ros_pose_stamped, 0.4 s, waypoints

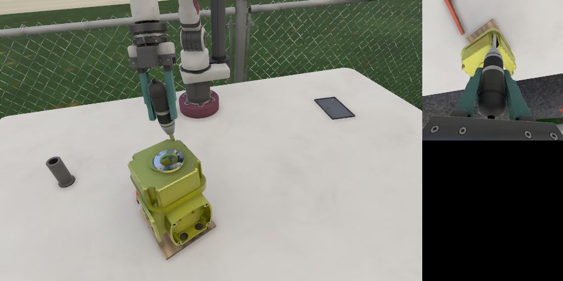R 434 -142 279, 32 -2 -95, 28 96 8, 35. Camera 866 -125 561, -74 15 -65, 22 97 -4
pose: {position: {x: 0.4338, y: -0.1421, z: 0.2789}, orientation: {x: 0.147, y: 0.976, z: 0.014, w: 0.163}}
gripper: {position: 0.0351}

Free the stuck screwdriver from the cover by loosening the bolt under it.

pose: {position: {x: 0.4346, y: -0.1430, z: 0.2759}, orientation: {x: 0.146, y: 0.976, z: 0.016, w: 0.159}}
gripper: {position: 0.0577}
